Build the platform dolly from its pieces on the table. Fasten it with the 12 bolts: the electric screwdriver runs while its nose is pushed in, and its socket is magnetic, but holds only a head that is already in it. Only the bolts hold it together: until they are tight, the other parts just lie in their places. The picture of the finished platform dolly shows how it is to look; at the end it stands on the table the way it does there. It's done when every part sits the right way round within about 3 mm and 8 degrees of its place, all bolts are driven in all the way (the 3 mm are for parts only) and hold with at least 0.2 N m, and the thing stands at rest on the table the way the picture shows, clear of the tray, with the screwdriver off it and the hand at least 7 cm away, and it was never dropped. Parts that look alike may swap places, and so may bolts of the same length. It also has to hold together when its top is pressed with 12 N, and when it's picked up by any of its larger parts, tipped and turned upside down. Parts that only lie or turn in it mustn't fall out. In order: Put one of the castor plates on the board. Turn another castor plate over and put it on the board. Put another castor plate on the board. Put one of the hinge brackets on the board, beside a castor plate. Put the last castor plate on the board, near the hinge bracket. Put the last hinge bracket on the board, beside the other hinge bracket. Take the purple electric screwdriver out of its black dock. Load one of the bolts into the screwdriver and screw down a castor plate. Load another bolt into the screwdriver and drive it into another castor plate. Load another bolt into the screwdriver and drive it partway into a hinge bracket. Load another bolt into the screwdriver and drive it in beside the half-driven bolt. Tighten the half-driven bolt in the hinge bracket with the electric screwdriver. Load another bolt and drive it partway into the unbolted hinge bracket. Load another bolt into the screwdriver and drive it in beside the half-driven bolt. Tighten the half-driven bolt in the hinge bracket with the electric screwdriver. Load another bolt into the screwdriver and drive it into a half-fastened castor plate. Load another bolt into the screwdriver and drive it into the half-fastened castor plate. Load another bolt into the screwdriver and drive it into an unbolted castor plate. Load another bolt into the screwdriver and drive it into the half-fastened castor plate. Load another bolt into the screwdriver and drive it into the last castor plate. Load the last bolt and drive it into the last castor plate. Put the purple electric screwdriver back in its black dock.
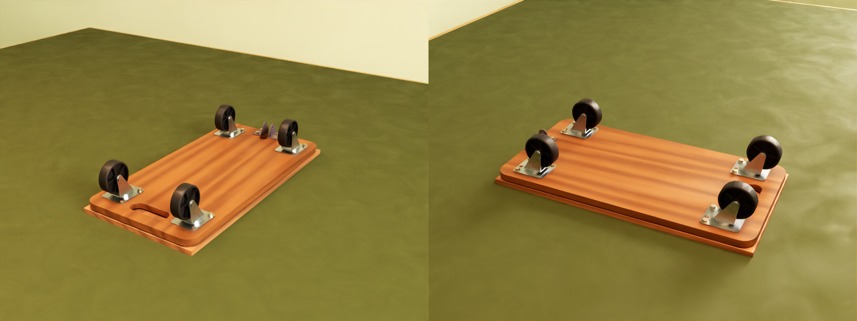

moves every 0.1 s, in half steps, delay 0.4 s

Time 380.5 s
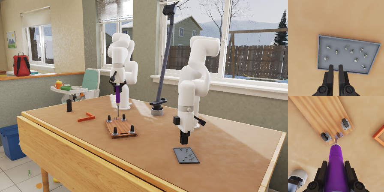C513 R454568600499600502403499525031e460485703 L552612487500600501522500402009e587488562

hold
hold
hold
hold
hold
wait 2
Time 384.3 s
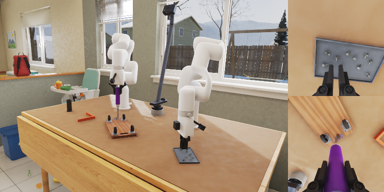C513 R454571599499600502403499525031e459485702 L552616487500600499522499402009e589489559

R503496500
R503498500
R501500501
R500500503
hold
R499500501
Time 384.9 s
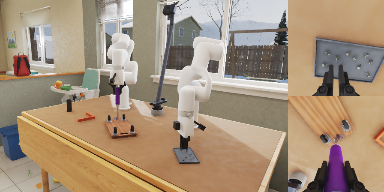C513 R454571598499600502403499525031e459485702 L552616487500600499522499402009e589489559

hold
hold
R500500500
hold
hold
hold
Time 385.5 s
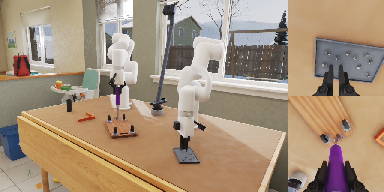C513 R454571599499600501403499525031e459485702 L552616487500600499522499402009e589489559

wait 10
R497498500
hold
R497498500
hold
hold
R501498501
hold
R503500500
hold
R500500497
hold
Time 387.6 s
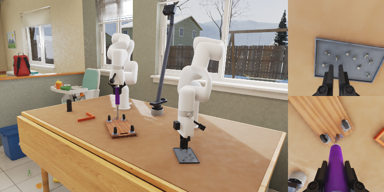C513 R454571599499600501403499525031e459485702 L552616487500600499522499402009e589489559

hold
hold
hold
R500498500
hold
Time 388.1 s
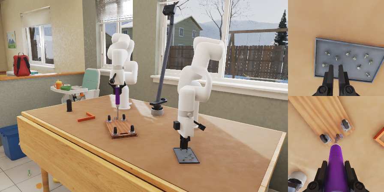C513 R454571599499600502403499525031e459485701 L552616487500600499522499402009e589489559

hold
hold
hold
Re513502501
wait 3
R500498500
